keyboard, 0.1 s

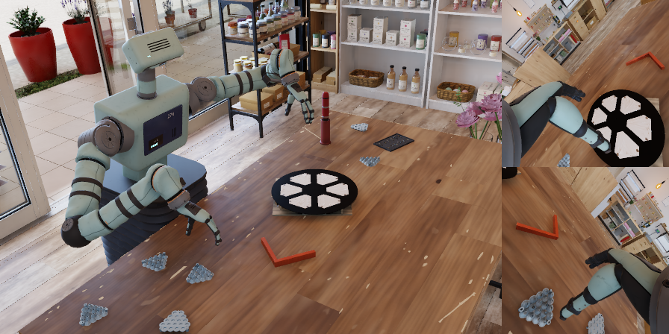R -194 859 1177, 0 100 0, 90 0 -44, 81, tips 13 -10 103, 18 89 104, 3 90 105. L 112 710 1634, -9 99 -6, -69 -2 72, 81, tips 13 10 103, 18 -89 104, 3 -90 105. Base. Camera 1007, -3 48 88, 100 7 0

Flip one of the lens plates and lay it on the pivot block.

L> r5 s8 i1 l1
